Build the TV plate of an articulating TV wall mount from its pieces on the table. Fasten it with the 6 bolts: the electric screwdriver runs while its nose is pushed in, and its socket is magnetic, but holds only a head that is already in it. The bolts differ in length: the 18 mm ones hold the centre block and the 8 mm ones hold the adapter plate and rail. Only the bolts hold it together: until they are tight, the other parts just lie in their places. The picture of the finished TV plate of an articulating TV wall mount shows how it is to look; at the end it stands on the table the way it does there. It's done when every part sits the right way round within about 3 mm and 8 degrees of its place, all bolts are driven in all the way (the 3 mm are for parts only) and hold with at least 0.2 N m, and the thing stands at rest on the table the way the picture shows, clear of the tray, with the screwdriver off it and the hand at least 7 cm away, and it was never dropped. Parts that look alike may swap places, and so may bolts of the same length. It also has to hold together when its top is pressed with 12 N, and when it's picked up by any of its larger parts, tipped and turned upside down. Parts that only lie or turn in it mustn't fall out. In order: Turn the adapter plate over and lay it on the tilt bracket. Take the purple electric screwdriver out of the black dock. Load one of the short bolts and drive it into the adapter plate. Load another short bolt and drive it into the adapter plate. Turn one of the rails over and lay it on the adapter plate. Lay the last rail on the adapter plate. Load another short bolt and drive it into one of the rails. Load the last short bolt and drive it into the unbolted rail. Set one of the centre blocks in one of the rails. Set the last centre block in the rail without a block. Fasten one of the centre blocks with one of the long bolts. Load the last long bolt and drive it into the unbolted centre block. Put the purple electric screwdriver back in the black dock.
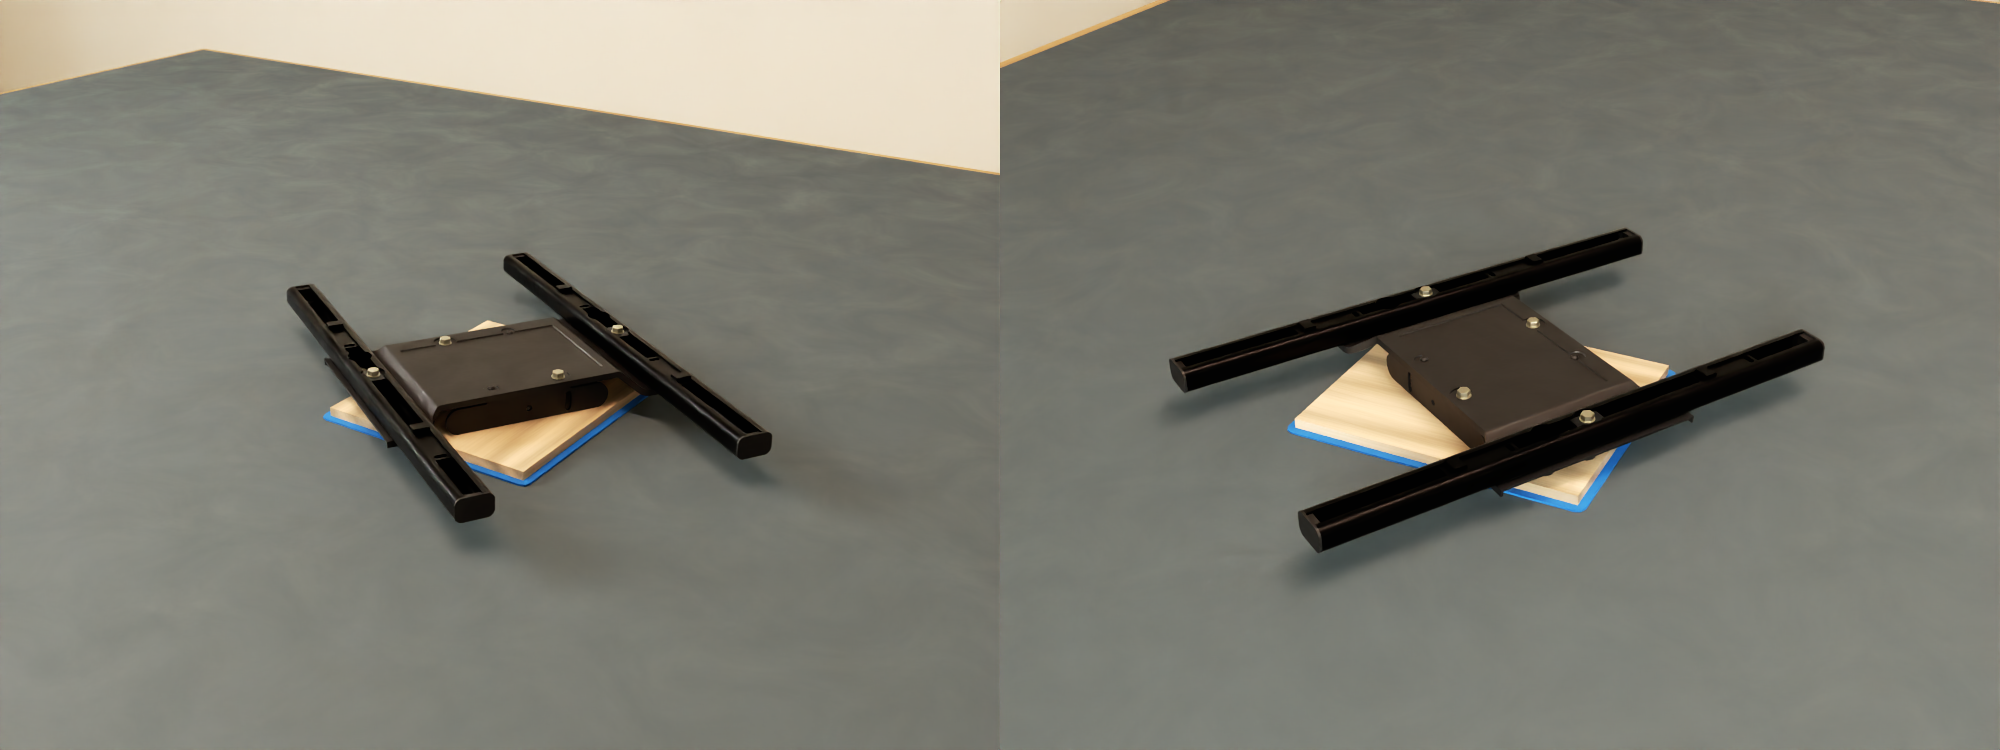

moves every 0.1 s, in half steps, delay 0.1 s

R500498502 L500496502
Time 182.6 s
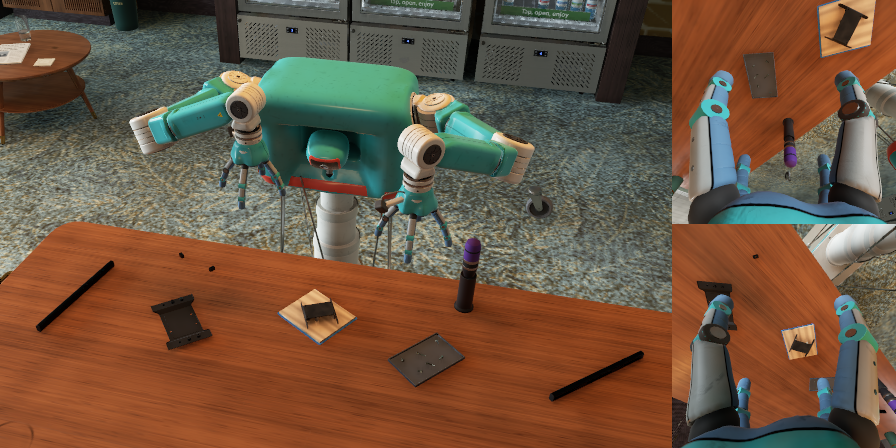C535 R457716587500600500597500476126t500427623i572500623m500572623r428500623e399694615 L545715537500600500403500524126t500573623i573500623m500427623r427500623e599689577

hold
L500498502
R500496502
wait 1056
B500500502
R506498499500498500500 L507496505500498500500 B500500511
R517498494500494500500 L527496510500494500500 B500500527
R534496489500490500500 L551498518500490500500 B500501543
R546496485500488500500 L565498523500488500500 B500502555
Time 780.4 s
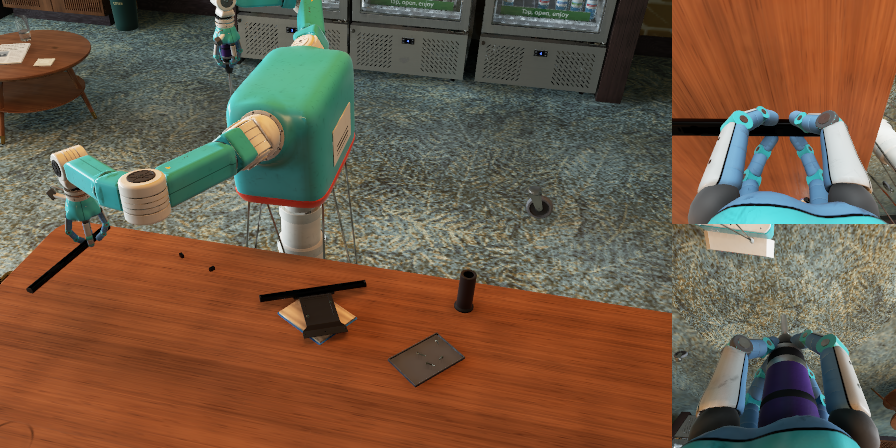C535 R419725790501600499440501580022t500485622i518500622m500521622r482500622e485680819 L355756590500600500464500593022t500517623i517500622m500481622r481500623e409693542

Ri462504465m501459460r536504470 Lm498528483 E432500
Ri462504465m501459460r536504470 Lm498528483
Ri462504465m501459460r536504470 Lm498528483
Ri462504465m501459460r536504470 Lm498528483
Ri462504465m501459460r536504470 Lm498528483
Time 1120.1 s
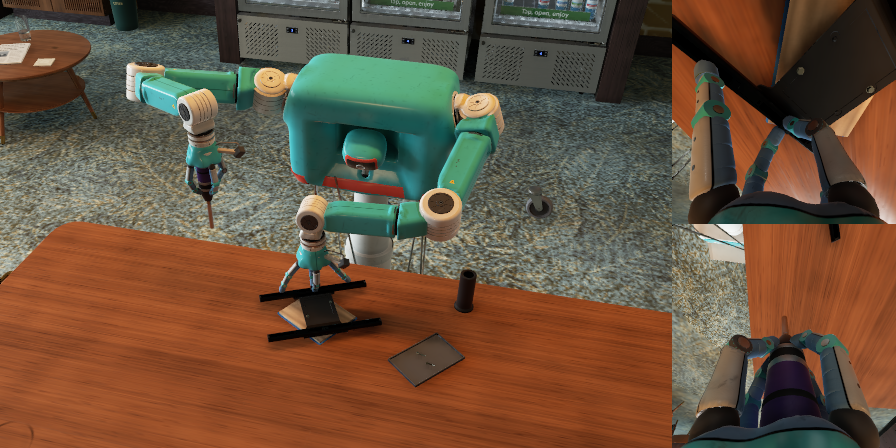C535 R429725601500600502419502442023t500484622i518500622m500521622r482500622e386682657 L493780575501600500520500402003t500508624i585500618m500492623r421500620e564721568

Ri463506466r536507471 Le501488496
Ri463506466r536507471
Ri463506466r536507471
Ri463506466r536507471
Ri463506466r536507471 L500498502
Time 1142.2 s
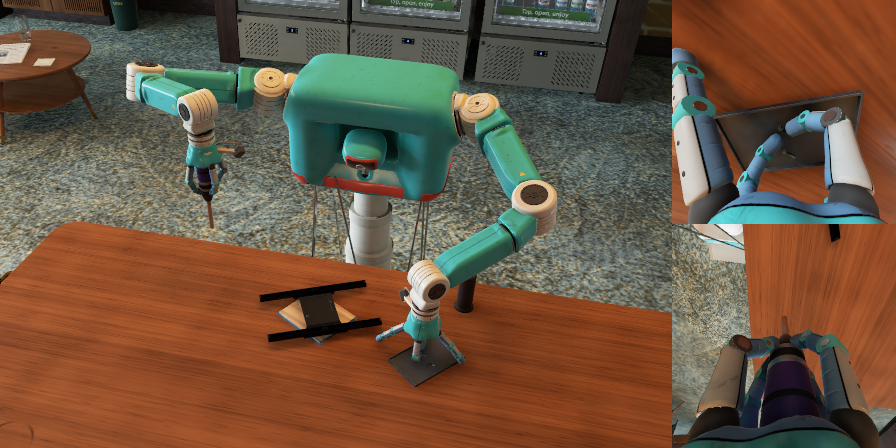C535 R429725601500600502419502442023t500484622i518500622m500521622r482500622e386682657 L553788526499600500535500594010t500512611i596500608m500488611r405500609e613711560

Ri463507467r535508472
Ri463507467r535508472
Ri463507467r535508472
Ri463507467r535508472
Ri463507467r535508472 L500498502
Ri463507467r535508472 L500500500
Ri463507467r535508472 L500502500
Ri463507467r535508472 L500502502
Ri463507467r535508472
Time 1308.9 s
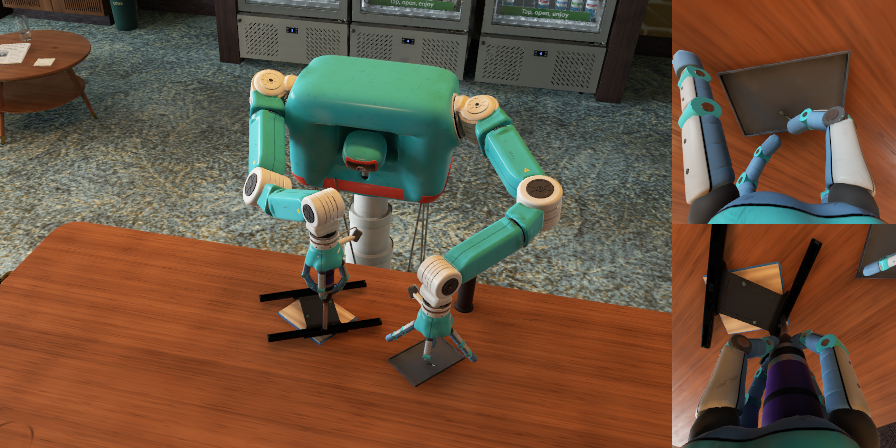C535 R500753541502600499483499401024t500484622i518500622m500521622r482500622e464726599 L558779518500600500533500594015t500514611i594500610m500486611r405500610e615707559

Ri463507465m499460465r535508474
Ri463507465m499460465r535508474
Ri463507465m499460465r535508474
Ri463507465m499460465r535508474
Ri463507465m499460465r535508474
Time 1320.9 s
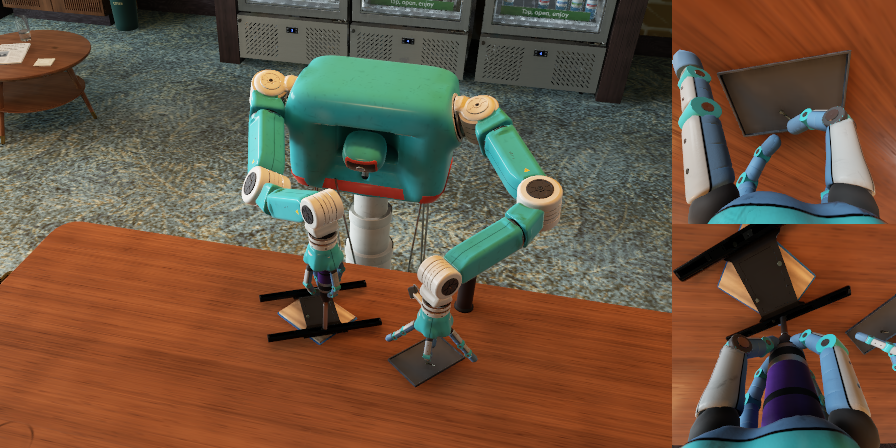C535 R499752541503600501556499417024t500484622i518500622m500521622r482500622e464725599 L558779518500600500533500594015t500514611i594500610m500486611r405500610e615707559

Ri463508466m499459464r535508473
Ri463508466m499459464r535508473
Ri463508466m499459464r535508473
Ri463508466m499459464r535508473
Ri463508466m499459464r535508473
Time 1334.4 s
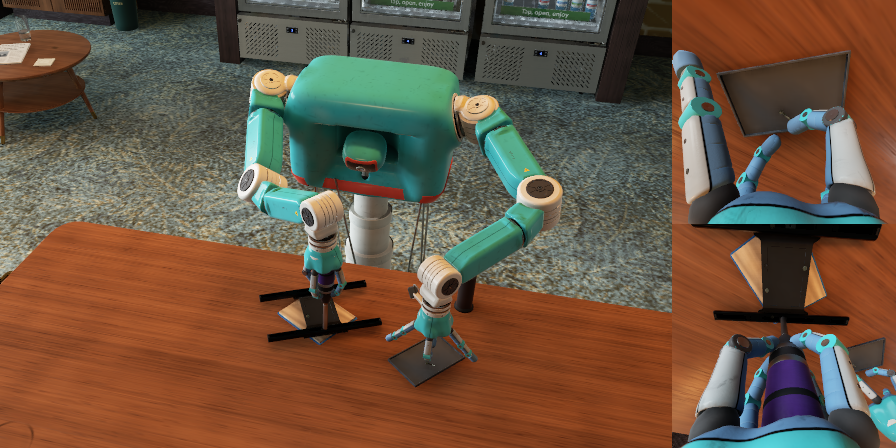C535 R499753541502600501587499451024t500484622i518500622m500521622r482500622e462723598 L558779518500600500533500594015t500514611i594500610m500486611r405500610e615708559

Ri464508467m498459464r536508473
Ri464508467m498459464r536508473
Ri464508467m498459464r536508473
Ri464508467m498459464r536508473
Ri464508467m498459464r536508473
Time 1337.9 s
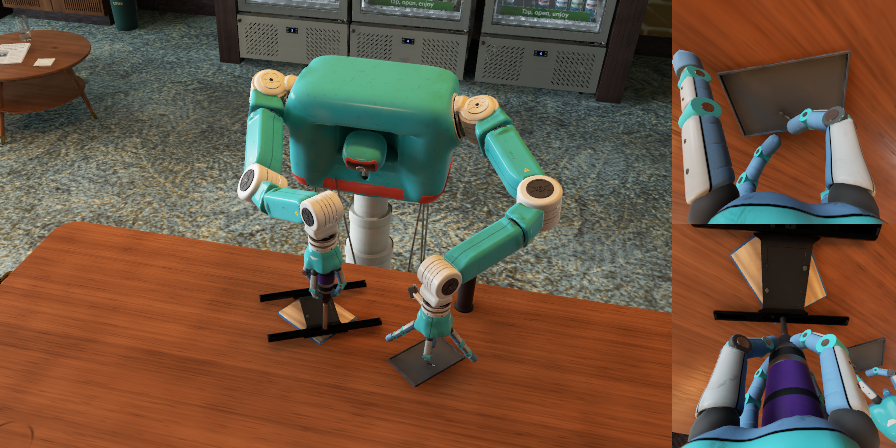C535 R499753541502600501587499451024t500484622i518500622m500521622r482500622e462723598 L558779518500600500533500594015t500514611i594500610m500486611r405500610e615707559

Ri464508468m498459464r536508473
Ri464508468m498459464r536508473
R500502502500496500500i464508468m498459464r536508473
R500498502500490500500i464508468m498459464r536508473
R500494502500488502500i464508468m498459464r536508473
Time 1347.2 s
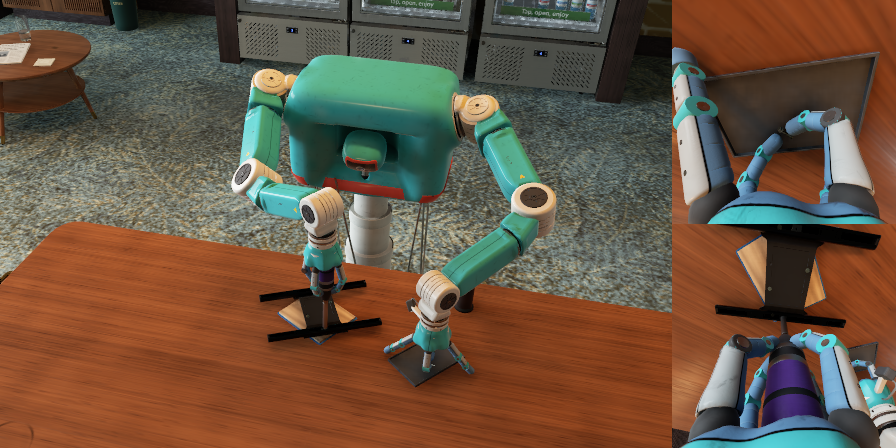C535 R499751541502600502590499457024t500484622i518500622m500521622r482500622e459719597 L558789518500600500531500595011t500512611i596500609m500488611r408500612e613712560

Rt499521487i464508468m498459463r536508472 L500502502
Rt499521487i464508468m498459463r536508472 L500502502
Rt499521487i464508468m498459463r536508472 L500502502
Rt499521487i464508468m498459463r536508472 L500504502
Rt499521487i464508468m498459463r536508472 L500496502
Rt499521487i464508468m498459463r536508472 Lt500501501m500499501
Rt499521487i464508468m498459463r536508472
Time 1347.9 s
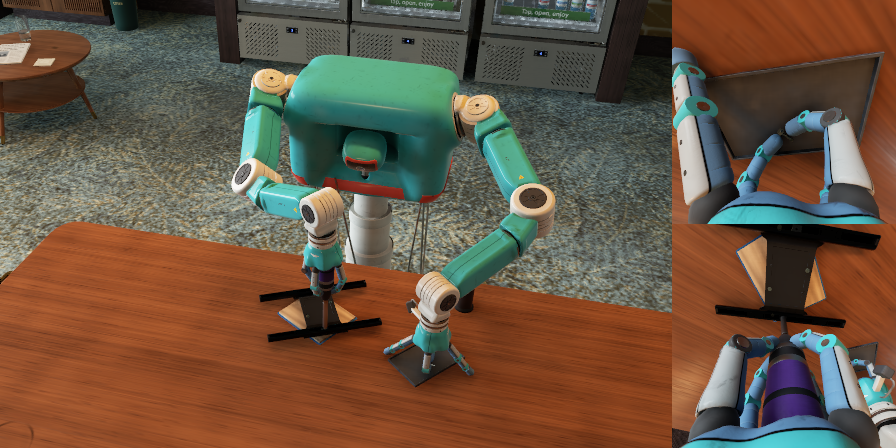C535 R499751541502600502590499457024t500484622i518500622m500521622r482500622e459719597 L558790518500600500531500595010t500512611i596500609m500488611r408500612e612713560

Rt499521487i464508468m498459463r536508472
Rt499521487i464508468m498459463r536508472
Rt499521487i464508468m498459463r536508472
Rt499521487i464508468m498459463r536508472
Rt499521487i464508468m498459463r536508472
Rt499521487i464508468m498459463r536508472
Rt499521487i464508468m498459463r536508472 Lt500499500m500502500
Rt499521487i464508468m498459463r536508472 L500498502t500495500m500505500
Rt499521487i464508468m498459463r536508472 L500500502
Rt499521487i464508468m498459463r536508472 Lt500495500m500505500
Rt499521487i464508468m498459463r536508472 Lt500495500m500505500
Rt499521487i464508468m498459463r536508472 Lt500496500m500505500
Rt499521487i464508468m498459463r536508472 Lt500499499m500502498r497500497
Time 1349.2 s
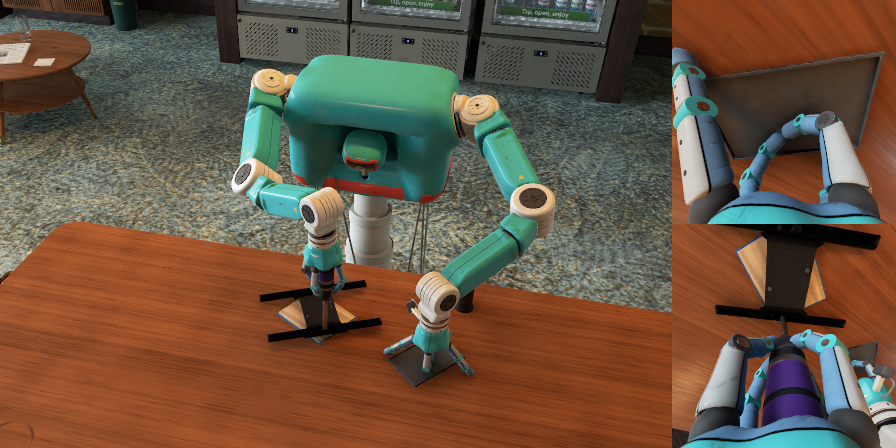C535 R499751541502600502590499457024t500484622i518500622m500521622r482500622e459719597 L558790518500600500531500595000t500506611i596500609m500494611r408500612e612713560

Rt499521487i464508468m498459463r536508472 L500498502t500499498i497500503m500503497r499500499
Rt499521487i464508468m498459463r536508472 L500494502i495500504r501500500
Rt499521487i464508468m498459463r536508472 L500486502t500497498i495500504m500504498r501500501
Rt499521487i464508468m498459463r536508472 L500480502i496500503
Rt499521487i464508468m498459463r536508472 L500482502i495500503r499500500
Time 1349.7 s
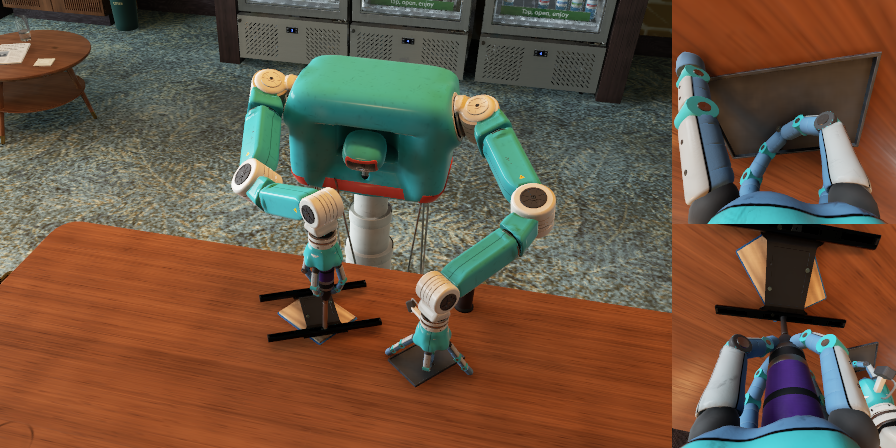C535 R499751541502600502590499457024t500484622i518500622m500521622r482500622e459719597 L558790518500600500531500595000t500506610i593500612m500494610r410500614e613712560

Rt499521487i464508468m498459463r536508472 Li495500503
Rt499521487i464508468m498459463r536508472 Li495500503
Rt499521487i464508468m498459463r536508472 Li497500502r502500501
Rt499521487i464508468m498459463r536508472 Lr503500502
Rt499521487i464508468m498459463r536508472 Lr504500502
Rt499521487i464508468m498459463r536508472 Lr504500502
Rt499521487i464508468m498459463r536508472
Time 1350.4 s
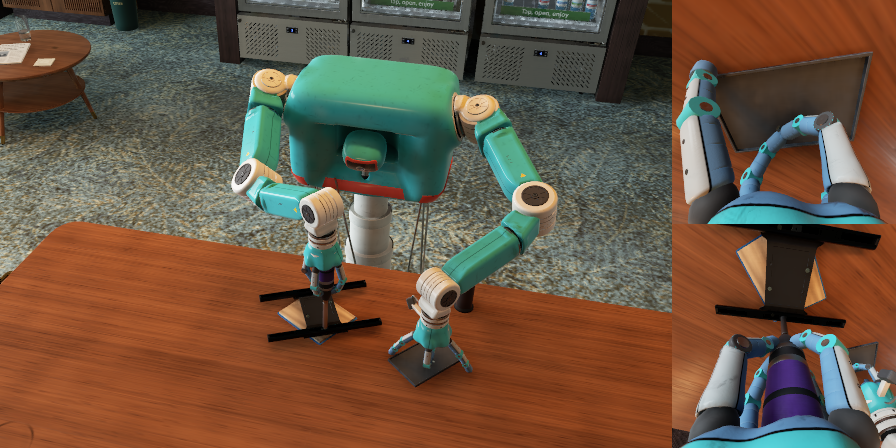C535 R499751541502600502590499457024t500484622i518500622m500521622r482500622e459719597 L558787518500600500531500595000t500505611i585500617m500494611r414500616e613711559

Rt499521487i464508468m498459463r536508472 Lt500498499r501500501
Rt499521487i464508468m498459463r536508472
Rt499521487i464508468m498459463r536508472
Rt499521487i464508468m498459463r536508472
Rt499521487i464508468m498459463r536508472
Rt499521487i464508468m498459463r536508472
Rt499521487i464508468m498459463r536508472
Rt499521487i464508468m498459463r536508472
Rt499521487i464508468m498459463r536508472
Rt499521487i464508468m498459463r536508472
Rt499521487i464508468m498459463r536508472
Rt499521487i464508468m498459463r536508472
Rt499521487i464508468m498459463r536508472
Rt499521487i464508468m498459463r536508472
R500490502t499521487i464508468m498459463r536508472 L500492502
R500474502t499521487i464508468m498459463r536508472e495484495 L498476507
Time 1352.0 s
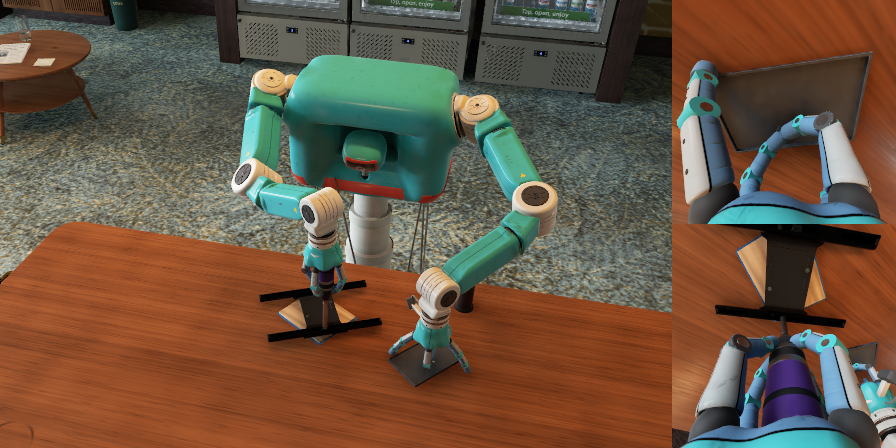C535 R499751541502600502590499457024t500484622i518500622m500521622r482500622e459719597 L558787518500600500531500595000t500505611i585500617m500494611r416500617e613711560

R501460504500502498500t499521487i464508468m498459463r536508472e488472493 L496456516500498502500
R500458508499514494500t499521487i464508468m498459463r536508472e478476495 L491440531502498508500
R499466511498524490500t499521487i464508468m498459463r536508472e469490500 L486434543504500516500
R497478513497530486500t499521487i464508468m498459463r536508472e464502503 L484448550508498525500
R497486513498532484500t499521487i464508468m498459463r536508472e461508508 L482464552510498532500
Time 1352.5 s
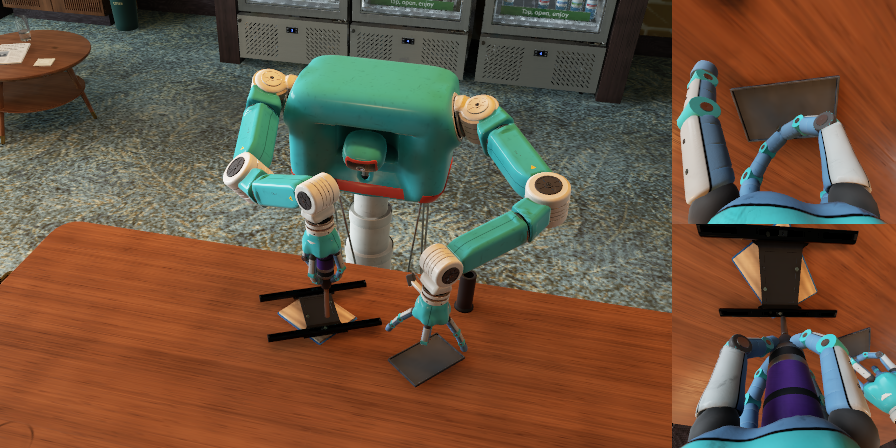C535 R499744542506600500586495449024t500484622i518500622m500521622r482500622e455715596 L555776524494600502531500595000t500505611i585500617m500494611r416500617e619706560

R498490515498532484500t499521487i464508468m498459463r536508472e461508510 L481472554509498535500
R496490516500532485500t499521487i464508468m498459463r536508472e461508510 L481476556511498534500
R496490516502534483500t499521487i464508468m498459463r536508472e461508510 L481476556511498534500
R498492515502532483500t499521487i464508468m498459463r536508472e462508512 L483476554511498534500
R498488515502532483500t499521487i464508468m498459463r536508472e464504511 L483474554511498534500m500504497
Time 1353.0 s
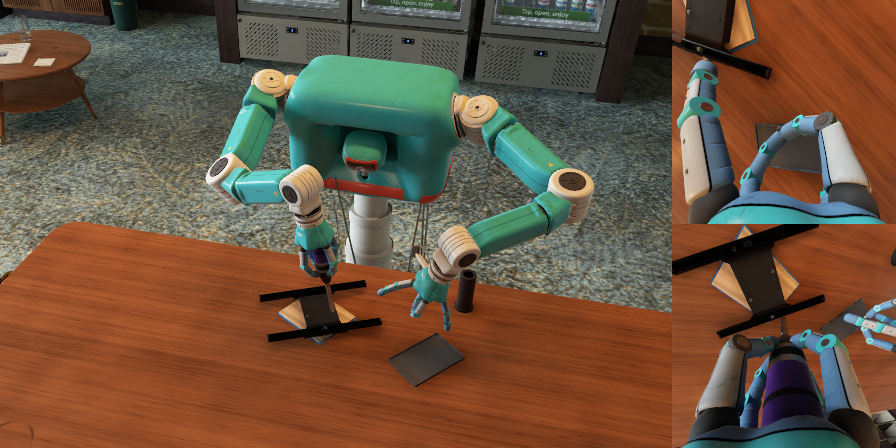C535 R498742546522597495561482423024t500484622i518500622m500521622r482500622e444717598 L549768540461591511528501596000t500505611i585500617m500494611r416500617e633707566

R498490515504532483500t499521487i464508468m498459463r536508472e464506513 L483478554511498534500
R498492515504532483500t499521487i464508468m498459463r536508472 L485482545509498529500
R497490513506530482500t499521487i464508468m498459463r536508472 L488484534508498523500
R497490513506530482500t499521487i464508468m498459463r536508472 L493490520503500514500
R498490515508530482500t499521487i464508468m498459463r536508472
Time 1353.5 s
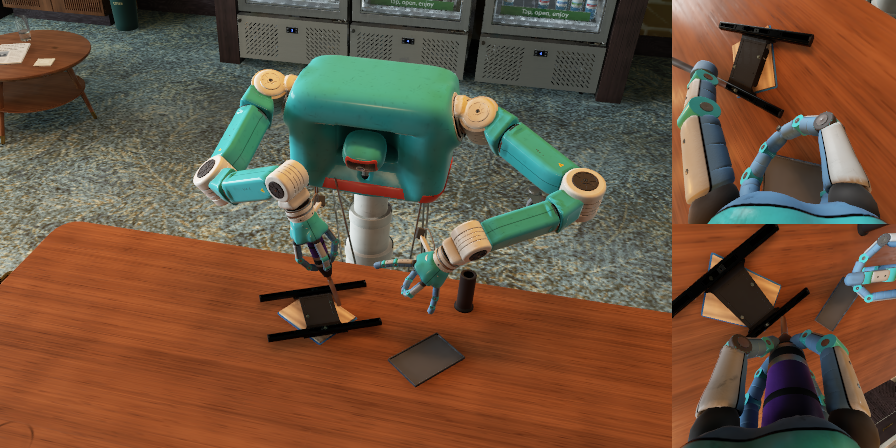C535 R498740549535593490532478408024t500484622i518500622m500521622r482500622e436721602 L544762552438577517526500597000t500505611i585500617m500495611r416500617e642711573

R498490515508530482500t499521487i464508468m498459463r536508472
R498490515508530482500t499521487i464508468m498459463r536508472
R498488515510528481500t499521487i464508468m498459463r536508472
R498490515512528481500t499521487i464508468m498459463r536508472
R498492515512528481500t499521487i464508468m498459463r536508472
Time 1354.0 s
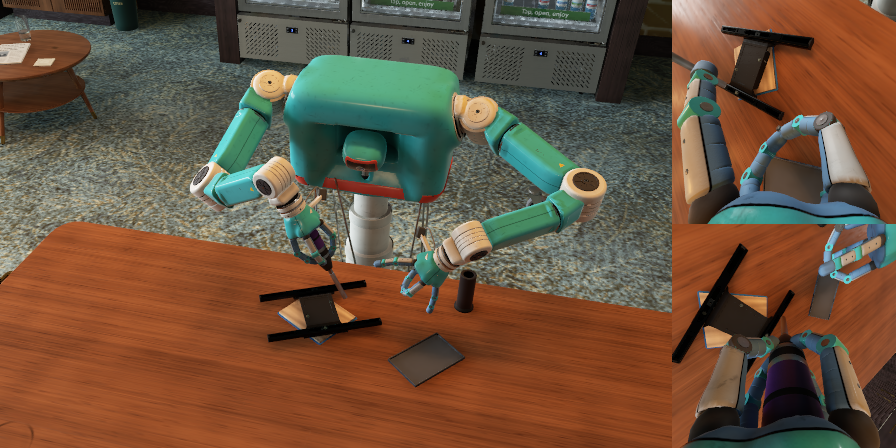C535 R498739552548587486502483401024t500484622i518500622m500521622r482500622e432728607 L544763552438576517526500596000t500505611i585500617m500495611r416500617e643711573

R498492515512528481500t499521487i464508468m498459463r536508472
R498490515511528479500t499521487i464508468m498459463r536508472
R498490515513526478500t499521487i464508468m498459463r536508472
R498490515513526480500t499521487i464508468m498459463r536508472
R500490515515526480500t499521487i464508468m498459463r536508472
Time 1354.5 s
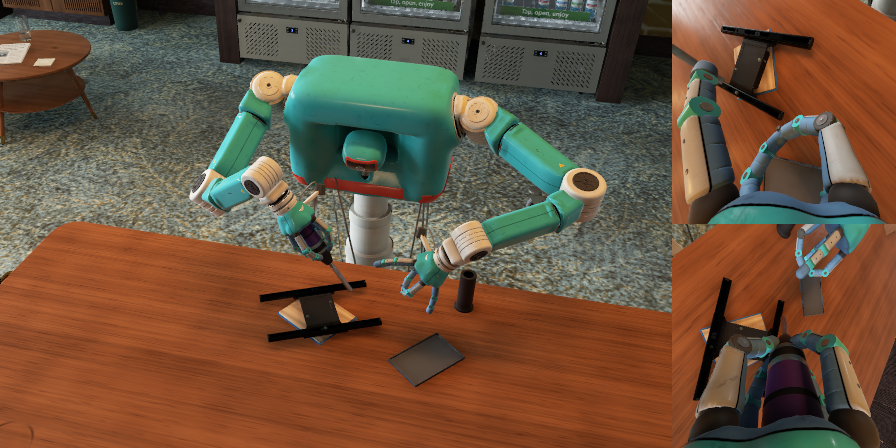C535 R497738556560578481474497404024t500484622i518500622m500521622r482500622e430736613 L544763552438576517526500596000t500505611i585500617m500495611r416500617e643711573

R500490515515524478500t499521487i464508468m498459463r536508472
R498492515515522478500t499521487i464508468m498459463r536508472
R498490515517522479500t499521487i464508468m498459463r536508472
R500490515517522479500t499521487i464508468m498459463r536508472
R500492515519522477500t499521487i464508468m498459463r536508472
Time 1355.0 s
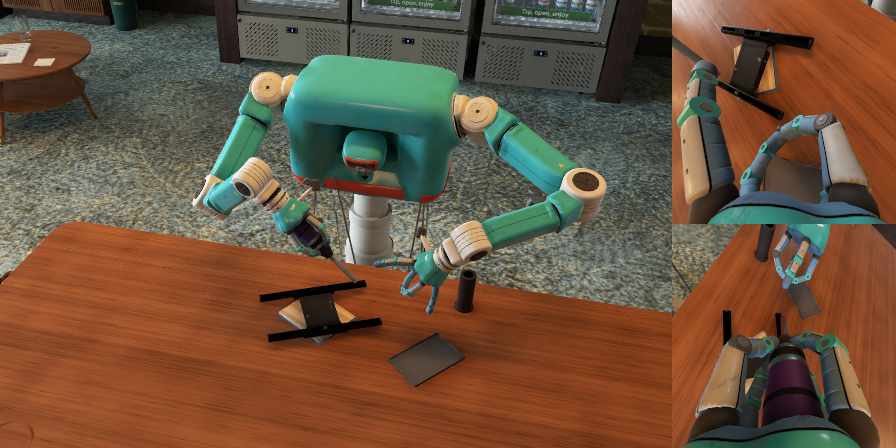C535 R497736559570568478454519413024t500484622i518500622m500521622r482500622e429744619 L544763552438576517526500596000t500505611i585500617m500495611r416500617e643711573

R498492515519522477500t499521487i464508468m498459463r536508472
R498490515519520479500t499521487i464508468m498459463r536508472
R498490515519520479500t499521487i464508468m498459463r536508472
R498492515521518476500t499521487i464508468m498459463r536508472
R498492515521518476500t499521487i464508468m498459463r536508472
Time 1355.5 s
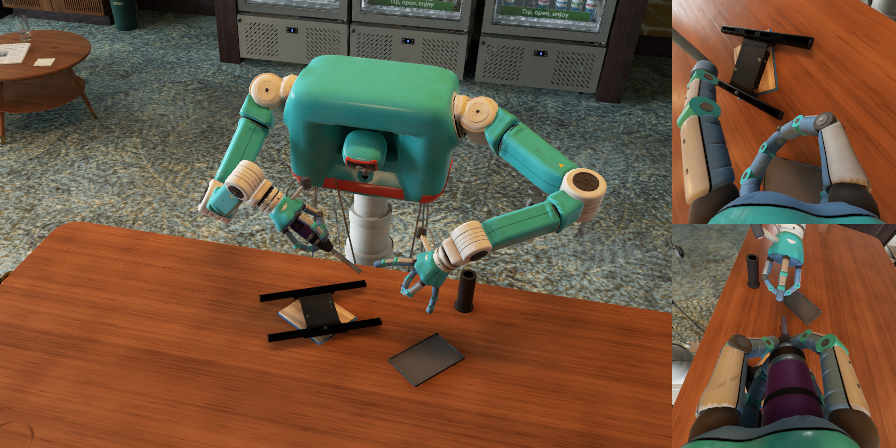C535 R497735562579556474445545430024t500484622i518500622m500521622r482500622e431751625 L544763552438576517526500596000t500505611i585500617m500495611r416500617e643711573

R499492513521518476500t499521487i464508468m498459463r536508472
R507496511521516478500t499521487i464508468m498459463r536508472
R524508506518512481500t499521487i464508468m498459463r536508472
R541520498511508487500t499521487i464508468m498459463r536508472
R544522493507504494500t499521487i464508468m498459463r536508472
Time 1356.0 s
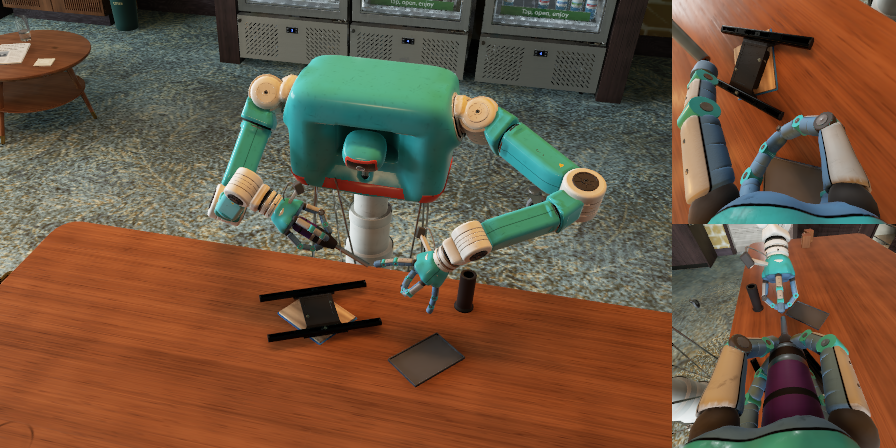C535 R500736564585544472448568448024t500484622i518500622m500521622r482500622e435758631 L544763552438576517526500596000t500505611i585500617m500495611r416500617e643711573

R533518494t499521487i464508468m498459463r536508472
R518508497t499521487i464508468m498459463r536508472
Rt499521487i464508468m498459463r536508472
Rt499521487i464508468m498459463r536508472
Rt499521487i464508468m498459463r536508472
Rt499521487i464508468m498459463r536508472
Rt499521487i464508468m498459463r536508472
Rt499521487i464508468m498459463r536508472
Rt499521487i464508468m498459463r536508472
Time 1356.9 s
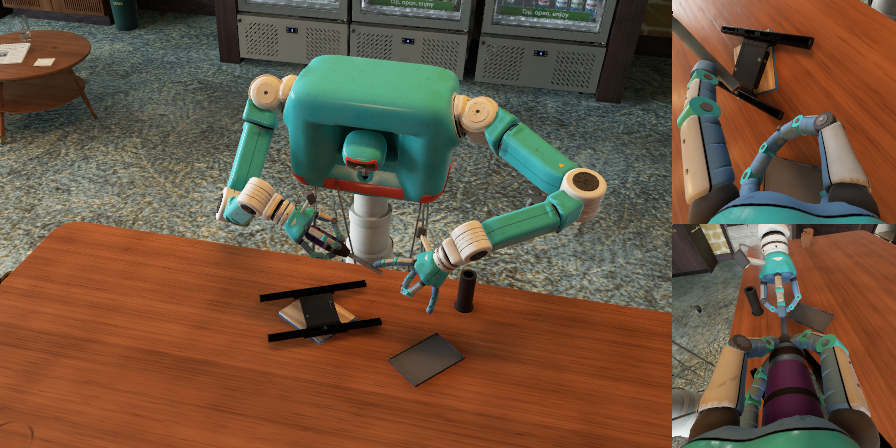C535 R506740563586544472448569450024t500484622i518500622m500521622r482500622e440760632 L544763552438576517526500596000t500505611i585500617m500495611r416500617e643711573

Rt499521487i464508468m498459463r536508472
Rt499521487i464508468m498459463r536508472
Rt499521487i464508468m498459463r536508472
Rt499521487i464508468m498459463r536508472
Rt499521487i464508468m498459463r536508472
Rt499521487i464508468m498459463r536508472
Rt499521487i464508468m498459463r536508472
Rt499521487i464508468m498459463r536508472
Rt499521487i464508468m498459463r536508472
Rt499521487i464508468m498459463r536508472
Rt499521487i464508468m498459463r536508472
Rt499521487i464508468m498459463r536508472
Rt499521487i464508468m498459463r536508472
Rt499521487i464508468m498459463r536508472
Rt499521487i464508468m498459463r536508472
Rt499521487i464508468m498459463r536508472
Rt499521487i464508468m498459463r536508472
Rt499521487i464508468m498459463r536508472
Rt499521487i464508468m498459463r536508472
Rt499521487i464508469m498459463r536508473
Rt499521487i464508469m498459463r536508473
Rt499521487i464508469m498459463r536508472
Rt499521487i464508469m498459463r536508472
Rt499521487i464508469m498459463r536508472
Rt499521487i464508469m498459463r536508472
Rt499521487i464508469m498459463r536508472
Rt499521487i464508469m498459463r536508472
Rt499521487i464508469m498459463r536508472
Rt499521487i464508469m498459463r536508472
Rt499521487i464508469m498459463r536508472
Rt499521487i464508469m498459463r536508472
Rt499521487i464508469m498459463r536508472
Rt499521487i464508469m498459463r536508472
Rt499521487i464508469m498459463r536508472
Rt499521487i464508469m498459463r536508472
Rt499521487i464508469m498459463r536508472
Rt499521487i464508469m498459463r536508472
Rt499521487i464508469m498459463r536508472
Rt499521487i464508469m498459463r536508472
Rt499521487i464508469m498459463r536508472
Rt499521487i464508469m498459463r536508472
Rt499521487i464508469m498459463r536508472
Rt499521487i464508469m498459463r536508472
Rt499521487i464508469m498459463r536508472
Rt499521487i464508469m498459463r536508472
Rt499521487i464508469m498459463r536508472
Rt499521487i464508469m498459463r536508472
Rt499521487i464508469m498459463r536508472
Rt499521487i464508469m498459463r536508472
Rt499521487i464508469m498459463r536508472
Rt499521487i464508469m498459463r536508472
Rt499521487i464508469m498459463r536508472
Rt499521487i464508469m498459463r536508472
Rt499521487i464508469m498459463r536508472
Rt499521487i464508469m498459463r536508472
Rt499521487i464508469m498459463r536508472
Rt499521487i464508469m498459463r536508472
Rt499521487i464508469m498459463r536508472
Rt499521487i464508469m498459463r536508472
Rt499521487i464508469m498459463r536508472
Rt499521487i464508469m498459463r536508472
Rt499521487i464508469m498459463r536508472
R500496502496498501500t499521487i464508469m498459463r536508472
R506498500488494503500t499521487i464508469m498459463r536508472
R512502499481490505500t499521487i464508469m498459463r536508472
R516506498475488506500t499521487i464508469m498459463r536508472
R518506499473486507500t499521487i464508469m498459463r536508472
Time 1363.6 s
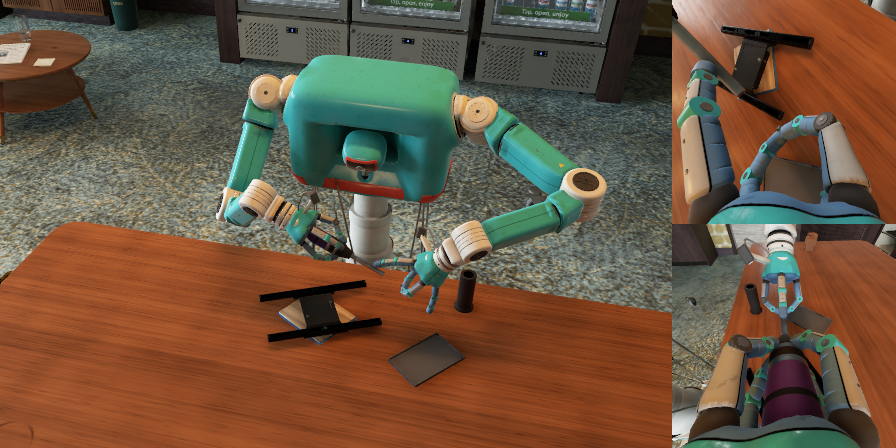C535 R508741562586543472450562440024t500484622i518500622m500521622r482500622e440760632 L544763552438576517526500596000t500505611i585500617m500495611r416500617e643711573

R518508499471486509500t499521487i464508469m498459463r536508472
R518506497471486509500t499521487i464508469m498459463r536508472
R518506497471484507500t499521487i464508469m498459463r536508472
R516506498473486507500t499521487i464508469m498459463r536508472
R518508497481492505500t499521487i464508469m498459463r536508472
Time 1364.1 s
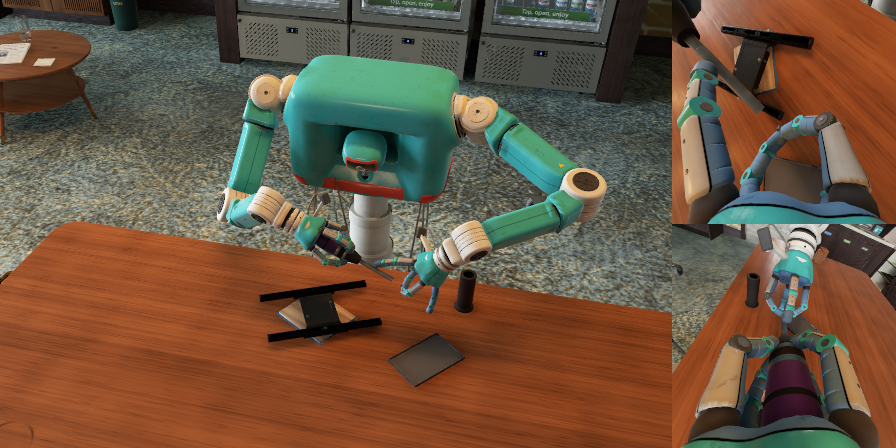C535 R513744561587542473456540419024t500484622i518500622m500521622r482500622e440760632 L544763552438576517526500596000t500505611i585500617m500495611r416500617e643711573

R518506497490496502500t499521487i464508469m498459463r536508472
R512502499t499521487i464508469m498459463r536508472
Rt499521487i464508469m498459463r536508472 L500494502
Rt499521487i464508469m498459463r536508472
Rt499521487i464508469m498459463r536508472
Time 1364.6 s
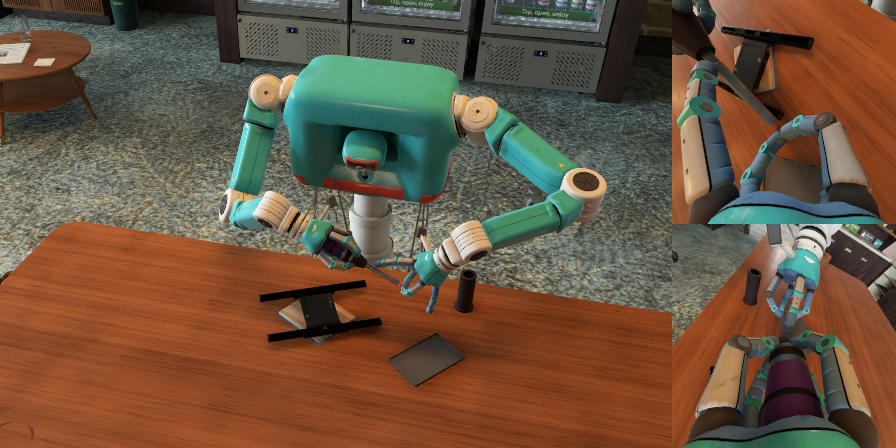C535 R516746561587541473458533416024t500484622i518500622m500521622r482500622e442761631 L544762552438576517526500596000t500505611i585500617m500495611r416500617e643711573

Rt499521487i464508469m498459463r536508472
Rt499521487i464508469m498459463r536508472
Rt499521487i464508469m498459463r536508472
Rt499521487i465508469m498459463r536508472
Rt499521487i465508469m498459463r536508472
Rt499521487i465508469m498459463r536508472
Rt499521487i464508469m498459463r536508472
Rt499521487i465508469m498459463r536508472
Rt499521487i465508469m498459463r536508472
Rt499521487i465508469m498459463r536508472
Rt499521487i465508469m498459463r536508472
Rt499521487i465508469m498459463r536508472
Rt499521487i465508469m498459463r536508472
Rt499521487i465508469m498459463r536508472
Rt499521487i465508469m498459463r536508472
Rt499521487i465508469m498459463r536508472
Rt499521487i465508469m498459463r536508472
Rt499521487i465508469m498459463r536508472
Rt499521487i465508469m498459463r536508472
Rt499521487i465508469m498459463r536508472
Rt499521487i465508469m498459463r536508472
Rt499521487i465508469m498459463r536508472
Rt499521487i465508469m498459463r536508472
Rt499521487i465508469m498459463r536508472
Rt499521487i465508469m498459462r536508472
R502496501t499521487i465508469m498459462r536508472
R506498500t499521487i465508469m498459462r536508472
Rt499521487i465508469m498459462r536508472
Rt499521487i465508469m498459462r536508472
R500494502t499521487i465508469m498459462r536508472
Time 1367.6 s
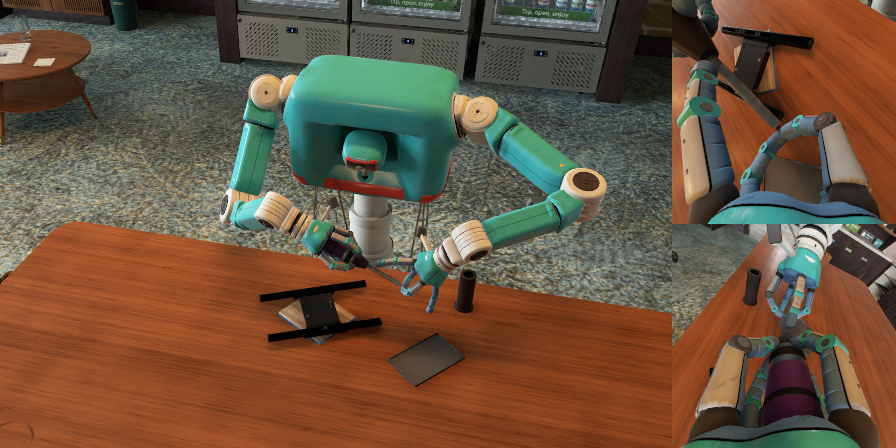C535 R516746560587541473458534416024t500484622i518500622m500521622r482500622e442761631 L544762552438576517526500596000t500505611i585500617m500495611r416500617e643711573

Rt499521487i465508469m498459462r536508472
Rt499521487i465508469m498459462r536508472
Rt499521487i465508469m498459462r536508472 Lm500505496
Rt499521487i465508469m498459462r536508472
Rt499521487i465508469m498459462r536508472
Rt499521487i465508469m498459462r536508472
R502494501t499521487i465508469m498459462r536508472
Rt499521487i465508469m498459462r536508472
Rt499521487i465508469m498459462r536508472
Rt499521487i465508469m498459462r536508472
Rt499521487i465508469m498459462r536508472
Rt499521487i465508469m498459462r536508472
Rt499521487i465508469m498459462r536508472
Rt499521487i465508469m498459462r536508472
Rt499521487i465508469m498459462r536508472
Rt499521487i465508469m498459462r536508472
R502496501t499521487i465508469m498459462r536508472
Rt499521487i465508469m498459462r536508472
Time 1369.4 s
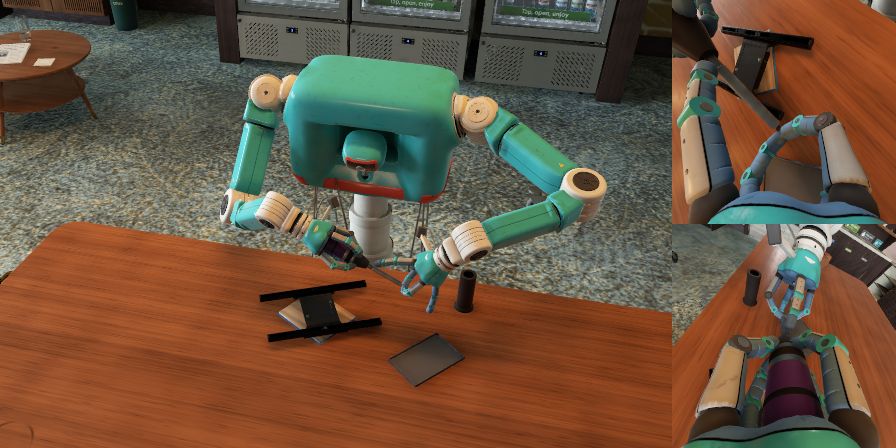C535 R517746560587541473458533416024t500484622i518500622m500521622r482500622e443761631 L544762552438576517526500596000t500505611i585500617m500495611r416500617e643711573

R504496501t499521487i465508469m498459462r536508472
Rt499521487i465508469m498459462r536508472
R504496501t499521487i465508470m498459463r537508472
R504498501t499521487i465508470m498459463r537508472
Rt499521487i465508470m498459463r537508472
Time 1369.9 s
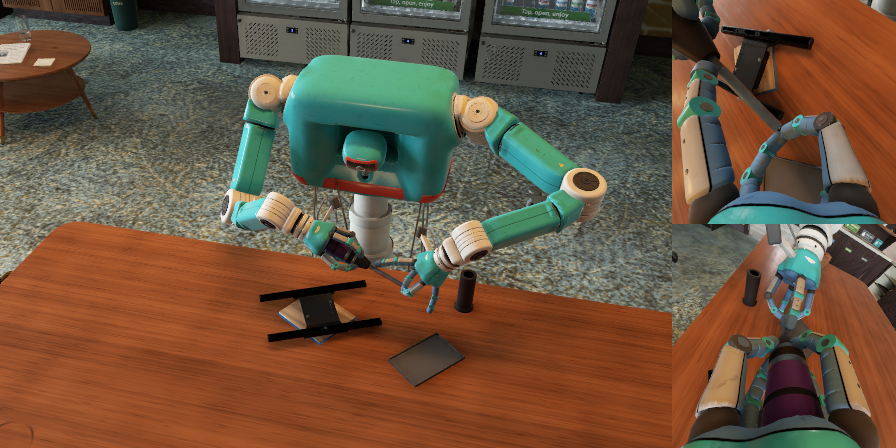C535 R518746560587542473458534416024t500484622i518500622m500521622r482500622e443761631 L544762552438576517526500596000t500505611i585500617m500494611r416500617e643711573

R502498501t499521487i465508470m498459463r537508472
Rt499521487i465508470m498459463r536508472
R502498501t499521487i465508470m498459463r536508472
R504498501t499521487i465508470m498459463r537508472
Rt499521487i465508470m498459463r537508472
R505498503t499521487i465508470m498459463r537508472
R505500503t499521487i465508470m498459463r537508472
R500496502t499521487i465508470m498459463r537508472 L500496502
